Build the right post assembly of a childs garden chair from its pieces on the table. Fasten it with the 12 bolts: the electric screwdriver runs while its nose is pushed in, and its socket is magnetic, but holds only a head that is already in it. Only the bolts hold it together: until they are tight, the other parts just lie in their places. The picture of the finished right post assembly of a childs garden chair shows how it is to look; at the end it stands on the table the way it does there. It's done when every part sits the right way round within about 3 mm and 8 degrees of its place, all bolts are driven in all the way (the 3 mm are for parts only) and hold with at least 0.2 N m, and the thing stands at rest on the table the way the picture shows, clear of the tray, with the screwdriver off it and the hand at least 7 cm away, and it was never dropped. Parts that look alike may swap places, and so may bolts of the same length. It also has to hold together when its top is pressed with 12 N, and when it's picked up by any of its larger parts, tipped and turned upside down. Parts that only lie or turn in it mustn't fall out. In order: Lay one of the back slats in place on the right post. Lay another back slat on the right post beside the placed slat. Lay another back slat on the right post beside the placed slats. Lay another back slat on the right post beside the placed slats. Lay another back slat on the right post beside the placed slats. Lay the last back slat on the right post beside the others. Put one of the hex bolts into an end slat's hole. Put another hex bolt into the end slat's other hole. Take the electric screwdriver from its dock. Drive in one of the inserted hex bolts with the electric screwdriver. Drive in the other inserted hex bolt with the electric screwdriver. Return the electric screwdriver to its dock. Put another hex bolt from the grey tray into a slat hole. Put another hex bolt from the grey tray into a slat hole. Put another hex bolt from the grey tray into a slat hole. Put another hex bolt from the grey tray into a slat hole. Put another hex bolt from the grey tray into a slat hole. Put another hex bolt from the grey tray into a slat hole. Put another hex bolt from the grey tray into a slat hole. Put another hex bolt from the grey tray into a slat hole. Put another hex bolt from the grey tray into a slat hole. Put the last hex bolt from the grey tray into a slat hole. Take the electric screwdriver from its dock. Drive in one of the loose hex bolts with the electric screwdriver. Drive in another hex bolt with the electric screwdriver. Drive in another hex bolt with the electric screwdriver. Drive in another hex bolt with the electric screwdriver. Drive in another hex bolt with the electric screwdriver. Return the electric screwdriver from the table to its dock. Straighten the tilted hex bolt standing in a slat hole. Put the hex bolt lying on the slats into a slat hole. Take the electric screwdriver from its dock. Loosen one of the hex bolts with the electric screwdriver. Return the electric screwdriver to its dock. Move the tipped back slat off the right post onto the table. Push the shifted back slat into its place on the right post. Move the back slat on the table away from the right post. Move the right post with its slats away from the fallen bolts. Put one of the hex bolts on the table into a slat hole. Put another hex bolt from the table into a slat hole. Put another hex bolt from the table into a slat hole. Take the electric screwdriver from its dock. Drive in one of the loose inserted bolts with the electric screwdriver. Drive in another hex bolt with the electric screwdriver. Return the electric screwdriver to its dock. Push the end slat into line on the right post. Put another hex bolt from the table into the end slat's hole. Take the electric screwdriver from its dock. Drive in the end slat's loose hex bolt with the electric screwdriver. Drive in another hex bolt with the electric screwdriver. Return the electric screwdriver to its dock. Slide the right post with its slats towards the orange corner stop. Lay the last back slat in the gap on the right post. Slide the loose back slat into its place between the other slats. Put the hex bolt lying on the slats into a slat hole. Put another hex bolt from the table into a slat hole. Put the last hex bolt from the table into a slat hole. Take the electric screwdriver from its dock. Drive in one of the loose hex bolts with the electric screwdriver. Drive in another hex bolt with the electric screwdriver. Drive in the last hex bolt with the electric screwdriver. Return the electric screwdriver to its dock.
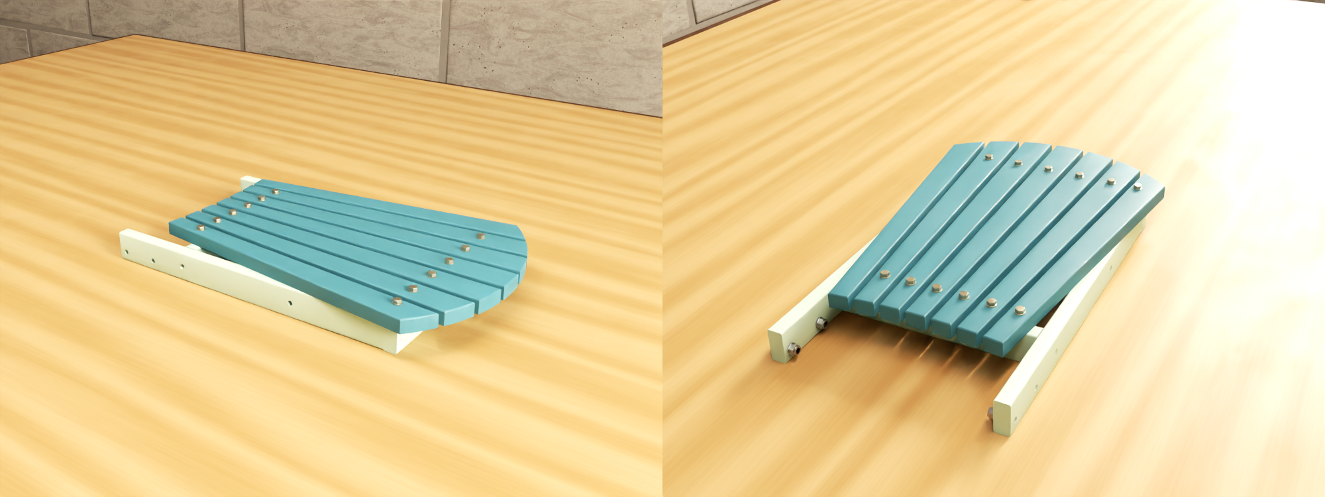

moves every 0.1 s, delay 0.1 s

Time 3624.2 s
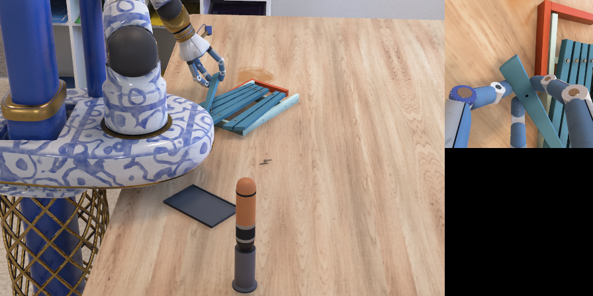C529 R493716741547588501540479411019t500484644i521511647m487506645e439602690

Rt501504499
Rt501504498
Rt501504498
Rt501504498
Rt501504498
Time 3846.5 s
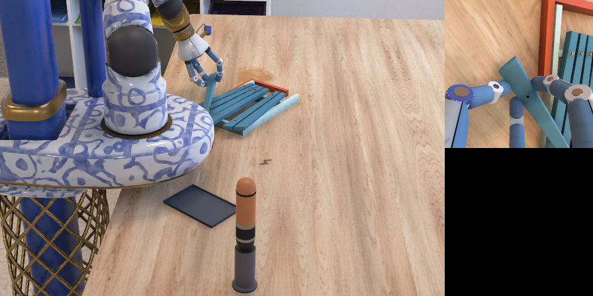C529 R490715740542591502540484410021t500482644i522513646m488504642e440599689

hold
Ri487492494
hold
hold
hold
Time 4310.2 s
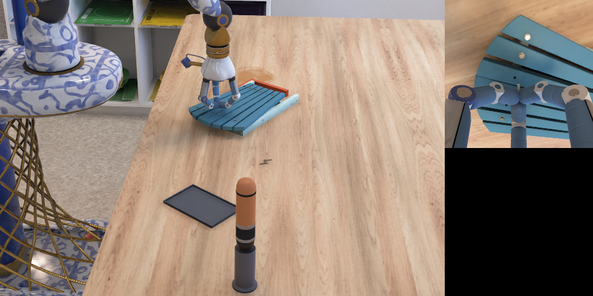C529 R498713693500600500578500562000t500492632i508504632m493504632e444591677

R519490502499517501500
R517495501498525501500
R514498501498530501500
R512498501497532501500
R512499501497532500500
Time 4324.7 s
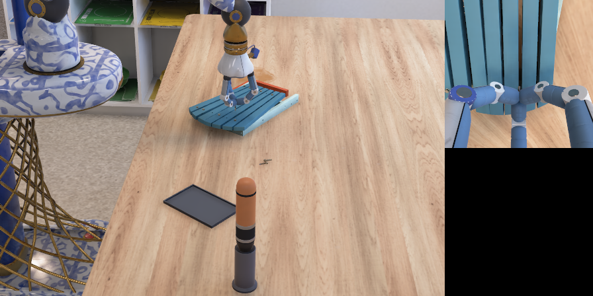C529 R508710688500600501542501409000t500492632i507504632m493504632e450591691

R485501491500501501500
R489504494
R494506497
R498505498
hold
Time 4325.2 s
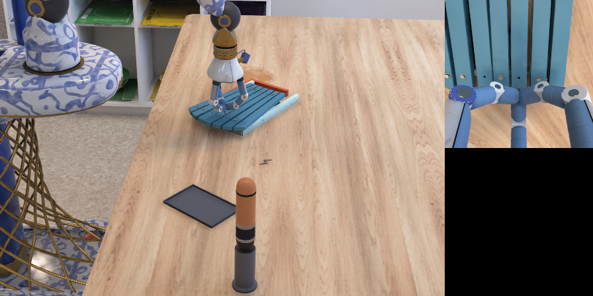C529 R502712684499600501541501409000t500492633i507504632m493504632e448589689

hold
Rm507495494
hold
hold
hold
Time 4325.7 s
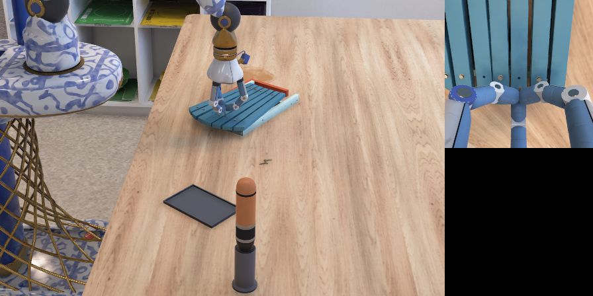C529 R502712683499600501541501409000t500492633i507504632m493504632e448589689

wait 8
Ri494496495
hold
hold
Rt500506496
hold
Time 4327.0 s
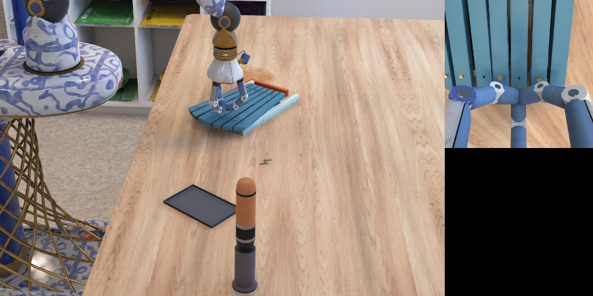C529 R502712683499600501541501409000t500492633i507504632m493503632e448589689

hold
hold
hold
hold
hold
hold
hold
hold
hold
hold
hold
hold
Ri494497496
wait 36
R501500501501501500500
R502501503502501500500
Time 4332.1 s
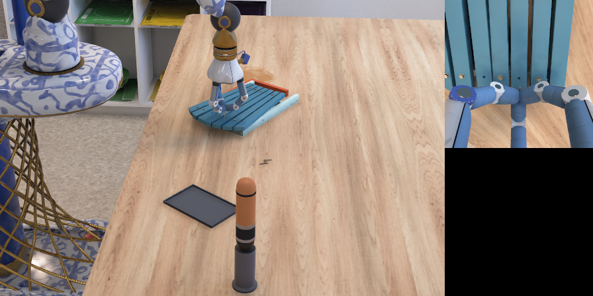C529 R502712684499600501541501409000t500492633i507504633m493503632e448589689

R503501504503500501500
R503501505503500501500
R503502504503500501500
R502502502
R501502500
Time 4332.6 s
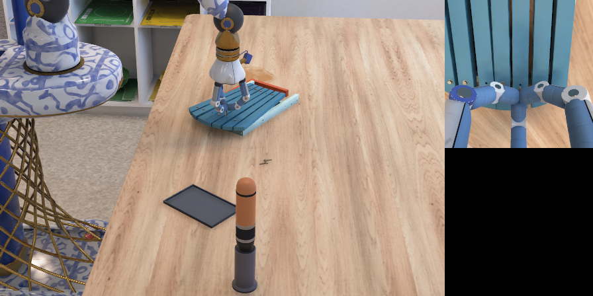C529 R503713686497600505541506409000t500492633i507504633m493503632e449591687

R500502500
R499502500
R499502500
hold
R500501500i494496495
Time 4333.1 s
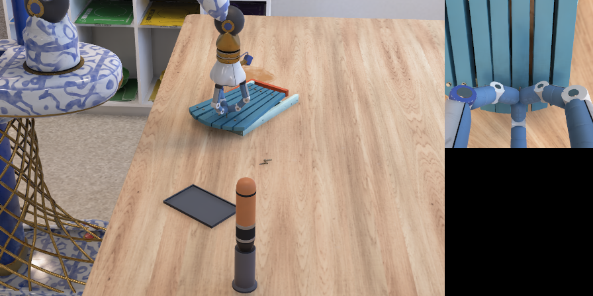C529 R503714686497600506541506409000t500492633i507504633m493503632e450592687

hold
R500501500
R500501500
hold
hold
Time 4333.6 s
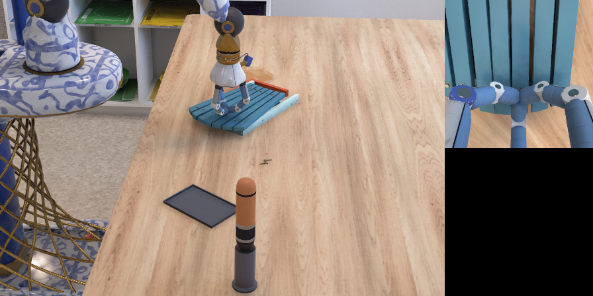C529 R503715686497600506541506409000t500492633i507504632m493503632e450592687

R500500500
hold
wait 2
Rm507496495
R500501499
R500502499
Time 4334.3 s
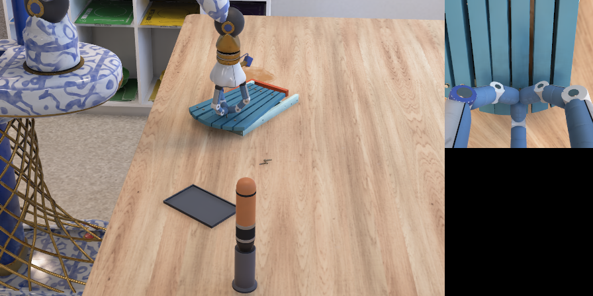C529 R503715686497600506541506409000t500492633i507504633m493503632e450592687

R500502500
R500502500
R500503500
R500503500
R500503500
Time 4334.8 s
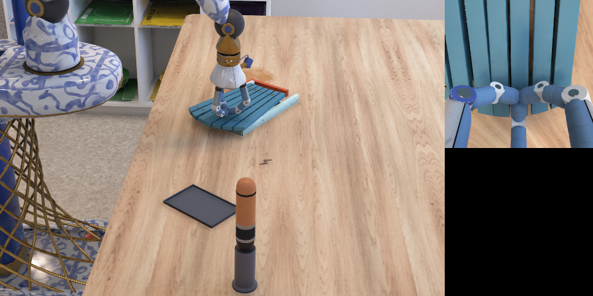C529 R503716686497600506541506409000t500492633i507504632m493503632e450593687

hold
R500501500
R500501500
hold
R500500500
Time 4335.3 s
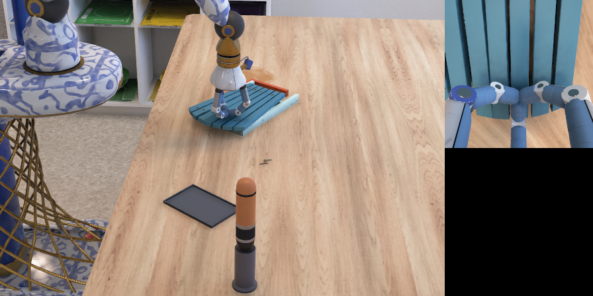C529 R503717686497600506541506409000t500492633i507504632m493503632e451593687

hold
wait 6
Rt500504497i495498497m505497497
Rt500501499i499499499m502499499
Rt500499500i501500500m499500500
Rt500498500i501501500m499501500
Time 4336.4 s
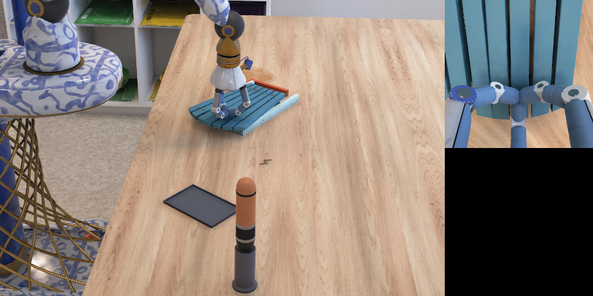C529 R503717686497600506541506409000t500492633i508504632m493503632e451593687

Rt500497500i502501500m498501500
Rt500496500i503502500m496502500
Rm497502500
hold
R500499500
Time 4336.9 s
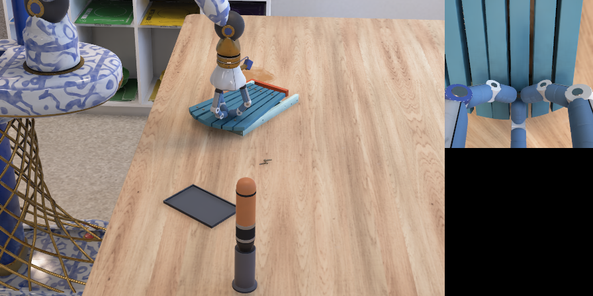C529 R503717686497600506541506409008t500488633i511506632m490505632e451593687

R500497500
R500495500
R500492500
R499490500
R499492500
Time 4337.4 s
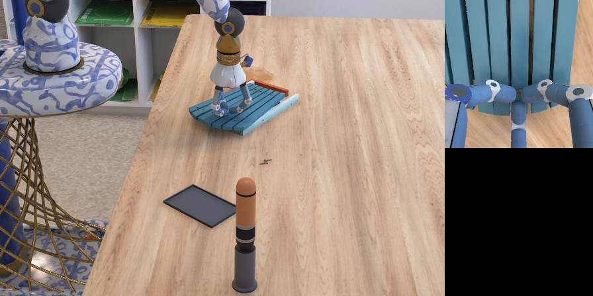C529 R503714686498600506541506409008t500488633i511506632m490506632e449591687

hold
hold
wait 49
R500496500
R500489500
R499482500500499500500
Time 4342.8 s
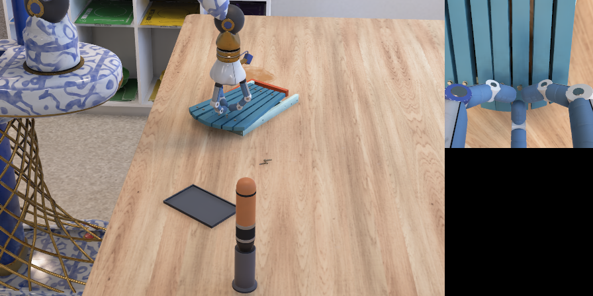C529 R503712686497600506541506409008t500488633i511506632m490506632e449591687

R496476501500497500500
R495479502501491500500
R495487502502481499500
R495495502503474498500t500495500i505503500m495503500
R494497502504472497500t500489500i509506500m490506500
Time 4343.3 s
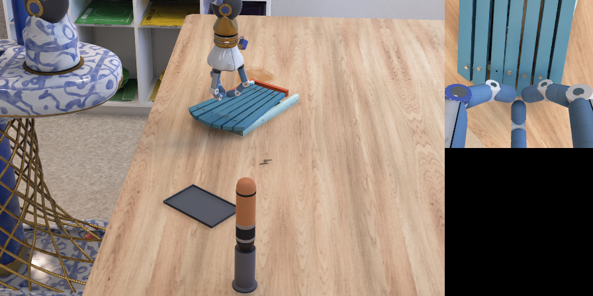C529 R501703686498600507557507418009t500487633i511506632m489506632e442585686

R494498501504472497500t500496499i504502500m496503500
R494499501503472497500t500494499i506503500m494504500
R494500502503472496500t500497500i503502500m497502500
R494500502503472496500t500491501i507505500m493504500
R493500502504472496500t500489502i510506502m489506502
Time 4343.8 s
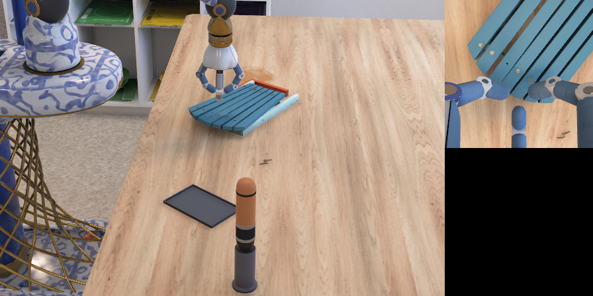C529 R499702687499599511588506453028t500478632i519511632m481511632e439584680

R494499502504472496500t500487506i514508509m486508509
R494499501503472495500t500485512i513508512m487508512e491502483
R494500502503472495500i509505510m491505510
R493500501503473494500
R494499501503473494500t500496503
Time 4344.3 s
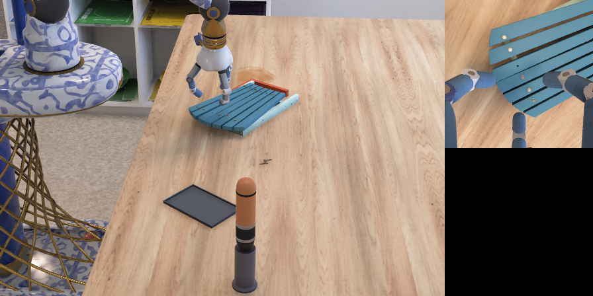C529 R495702688499598518600499507069t500457645i537521645m463521645e435585671

R494499502503472494500t500499500
R494500502502472494500t500501499
R494500502502473493500
R494499502503473493500
R494500501503472493500
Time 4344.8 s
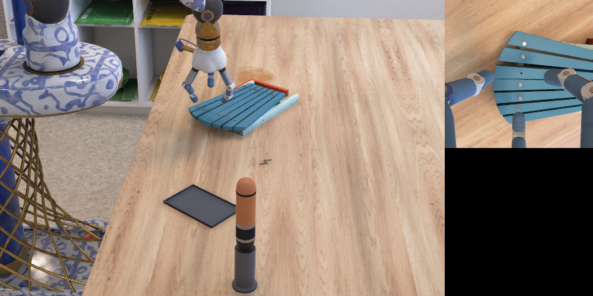C529 R492702689501598522586488550069t500457645i537521646m463521645e431587665

R494500501502473492500t500499500e488509481
R494500502502473492500
R493500502502473492500
R494501502502473491500
R494502502502473491500
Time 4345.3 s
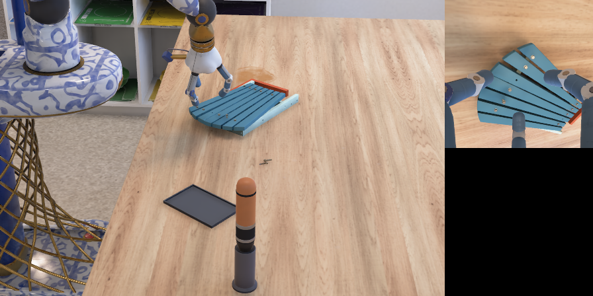C529 R489702690502596527549476583070t500457645i537521646m463521645e426591656

R493504502502476492500
R493507502502481493500
R494510502501487495500
R496513501
R498512500
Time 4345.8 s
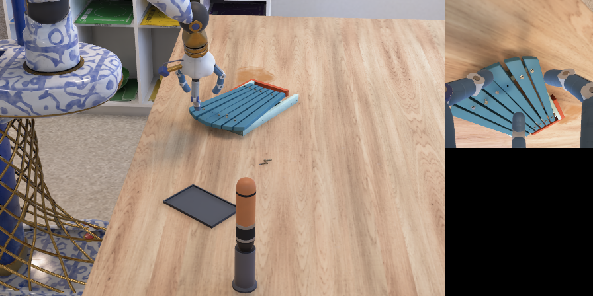C529 R485705691503595532509468594070t500457645i537521646m463521645e423597648

hold
R500501500
hold
hold
hold
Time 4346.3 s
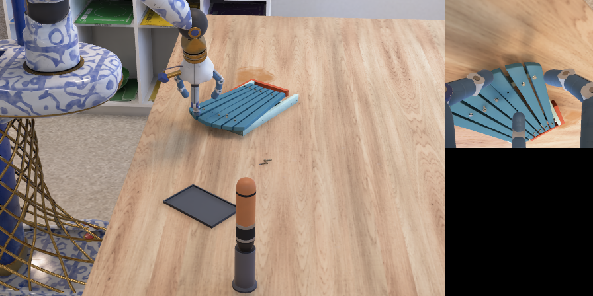C529 R485708691503595532510468594070t500457645i537521646m463521645e424597648

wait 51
R500502500
R499505500
R499506500
R500506500
R500506500
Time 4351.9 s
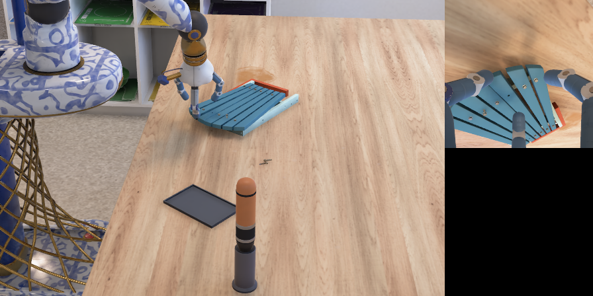C529 R485710691503595532510468594070t500457645i537521646m463521645e425598648

R500506500
R500505500
R500505499
R500506499
R500506500
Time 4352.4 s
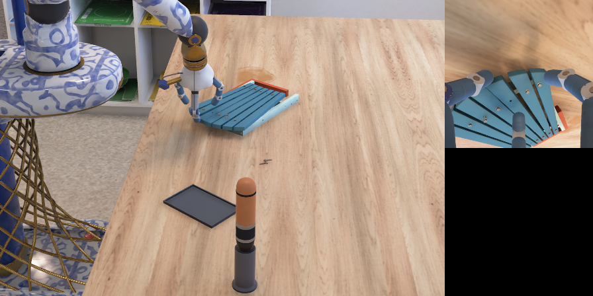C529 R485713691503595532510468594070t500457645i537521646m463521645e426600647

R500505501
R501503501
R501501501
R501500502
R501500502
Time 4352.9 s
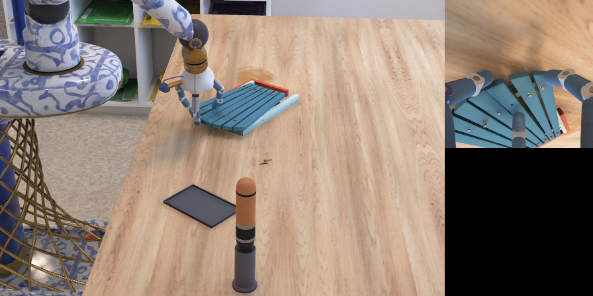C529 R485715691503595532510468594070t500457645i537521646m463521645e428601647

R501500502
R501500501
R501499501
R501499501
R501500501
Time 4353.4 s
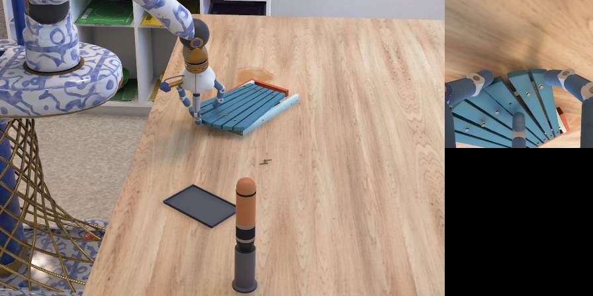C529 R486715692503595532510468594070t500457645i537521646m463521645e428601648

R501500501
hold
R500500501
R500500501
R501500501
hold
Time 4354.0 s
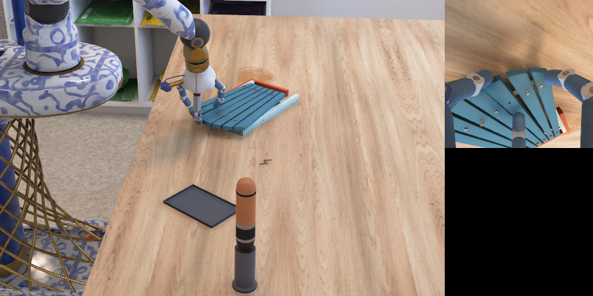C529 R486715693503595532510468594070t500456645i537521646m463521645e429601648

R501500501t500501500
hold
R500500500
Rt500502500
hold
hold
Rt500502500
hold
hold
hold
hold
hold
Rt500502500
hold
hold
hold
hold
hold
hold
hold
hold
Rt500503499
hold
hold
hold
Rt500502500
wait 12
Rt500503500
hold
hold
hold
hold
hold
hold
hold
hold
hold
hold
hold
Rt500502499
hold
hold
Rt500502500
hold
hold
hold
hold
hold
R500499501
hold
R500500502
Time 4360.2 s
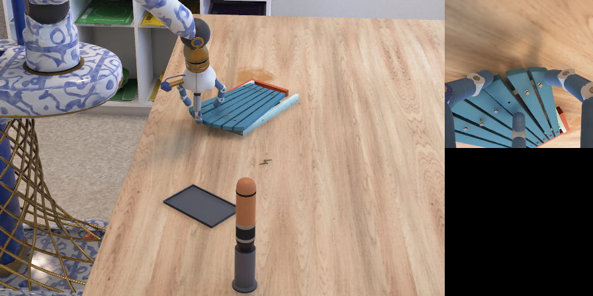C529 R486715693503595532510468594070t500457646i537521646m463521645e429601648

Rt500503500
hold
hold
hold
Rt500504499
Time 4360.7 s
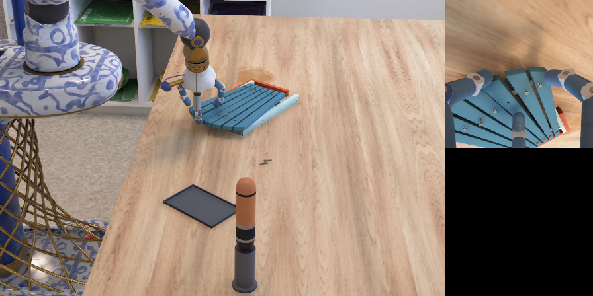C529 R486715693503595531510468594070t500456645i537521646m463521645e429601648

hold
hold
hold
hold
Rt500504500
hold
Rt500505500
hold
Rt500505499
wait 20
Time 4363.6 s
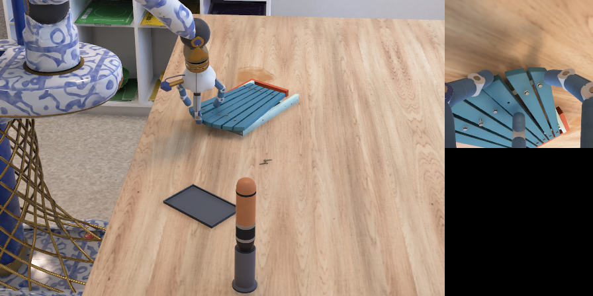C529 R486715693503595531510468594070t500457646i537521646m463521645e429601648

Rt500504499
hold
hold
hold
hold
hold
hold
hold
hold
hold
hold
hold
hold
hold
R500500501
hold
hold
Rt500505500
hold
hold
hold
R500500502t500504499
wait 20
Rt500504499
hold
hold
hold
hold
Rt500504500
hold
hold
hold
hold
hold
hold
hold
hold
hold
hold
hold
Rt500504499
hold
hold
hold
hold
hold
hold
hold
hold
hold
hold
hold
Rt500504500
hold
R500499502
hold
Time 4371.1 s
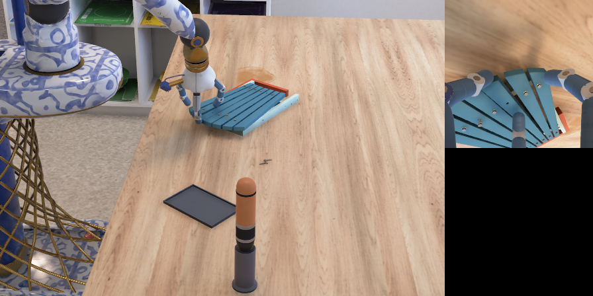C529 R486715693503595531510468594070t500457646i537521646m463521645e429600649

hold
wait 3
Rt500505499
hold
hold
hold
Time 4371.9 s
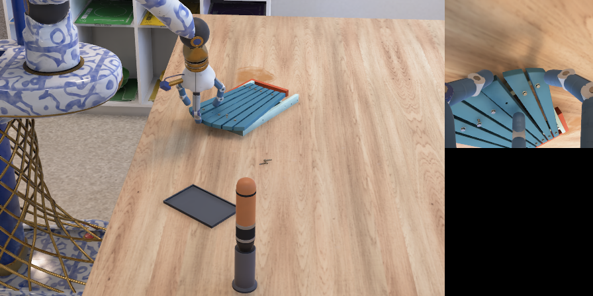C529 R486715694503595531510468594070t500457646i537521646m463521645e429600649

hold
hold
hold
hold
hold
hold
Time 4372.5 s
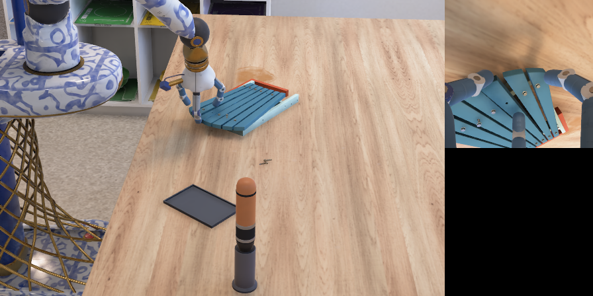C529 R486715694503595531510468594070t500457646i537521646m463521645e429600649

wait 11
Rt500504499
hold
hold
hold
Rt500505499
hold
hold
hold
hold
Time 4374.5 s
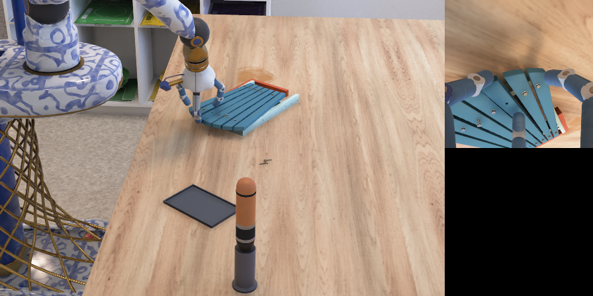C529 R486715694503595532510468594069t500457645i537521646m463521645e429600649

hold
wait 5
R500500501t500504500
R500500502
hold
hold
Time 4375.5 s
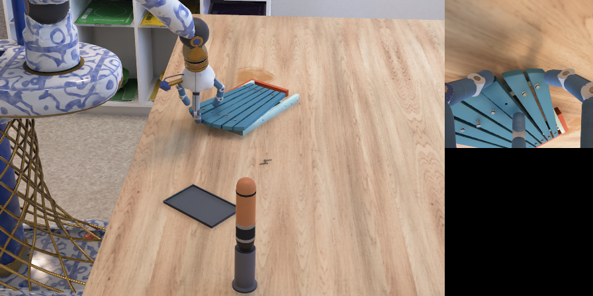C529 R486715694503595531510468594070t500457646i537521646m463521645e429600649

R501500501
Rt500504499
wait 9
Rt500504500
hold
hold
hold
hold
hold
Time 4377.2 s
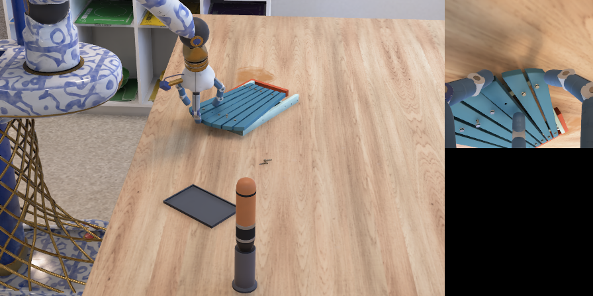C529 R486715694503595531510468594070t500457646i537521646m463521645e429600649

hold
hold
Rt500505499
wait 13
Rt500504499
hold
hold
hold
Rt500504500
hold
hold
hold
hold
hold
hold
hold
hold
Rt500505499
hold
hold
hold
hold
hold
hold
hold
R500500500
R499500499501499500500
R499499497
R500499495t500503500
R501500495
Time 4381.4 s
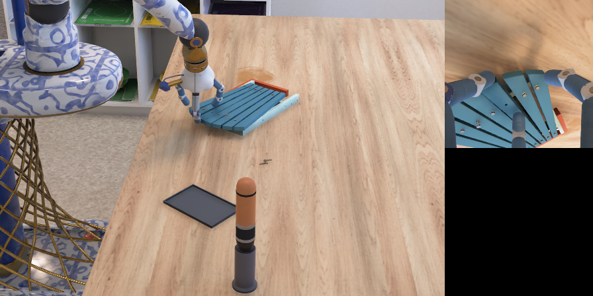C529 R485715693503595532509468594068t500459645i537521646m463521645e428601648

R503500495t500500501
R503500497t500498500
R502500499t500497500
Rt500497500
hold
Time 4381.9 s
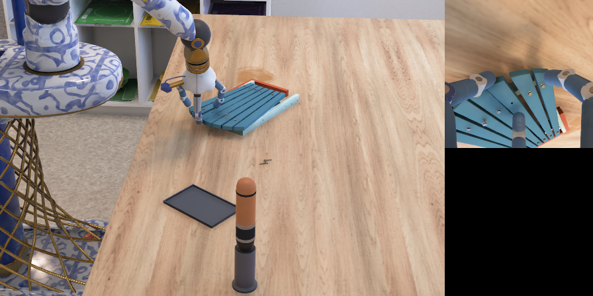C529 R486715692503595532509468594069t500459645i537521646m463521645e428602647

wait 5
R501499500
hold
hold
R501500501
hold
hold
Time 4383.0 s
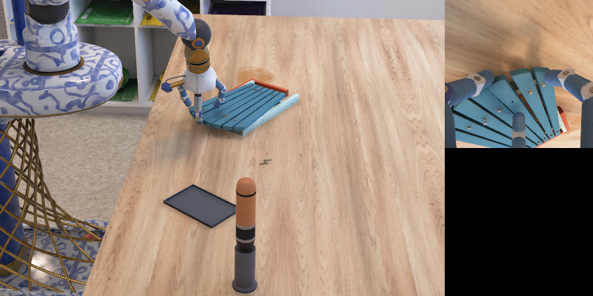C529 R487715692503595532509468594069t500457646i537521646m463521645e429602647

R500500501
R501500501
R501500501
R501500501
R500500500
hold
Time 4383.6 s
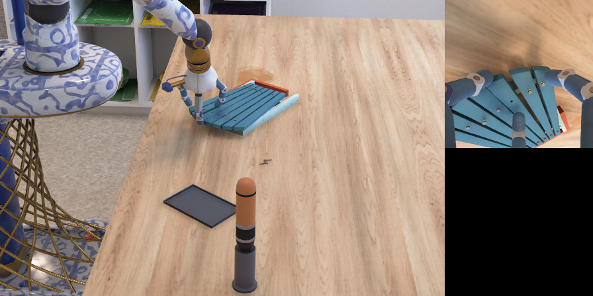C529 R487715692503595532509468594070t500457646i537521646m463521645e429602648

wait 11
Rt500501500
hold
hold
Rt500501499
hold
hold
hold
hold
hold
Rt500502501
hold
hold
Rt500501500
R501500501
R501500502
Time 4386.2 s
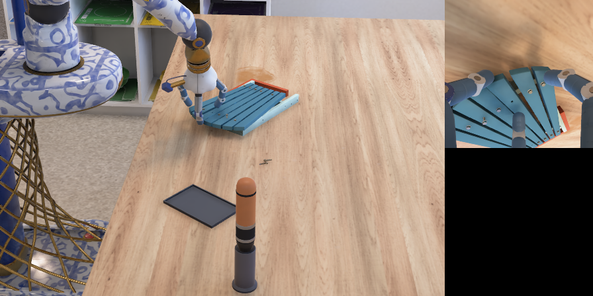C529 R487715692503595532509468594069t500457646i537521646m463521645e429602647

R501500502
R501500502
R501500502
R502500502t500503499
R502500502
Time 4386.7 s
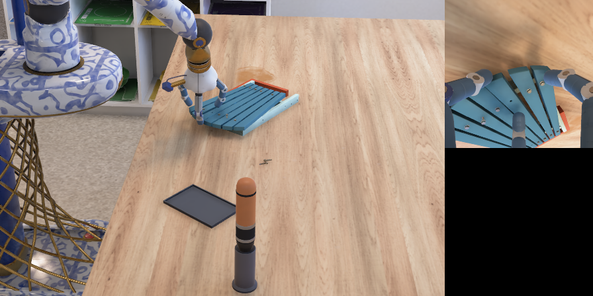C529 R487715692503595532509468594071t500455646i537521646m463521645e429602648

R501500502t500504499
R501500502t500505499
R501500503
hold
R501500502t500506500
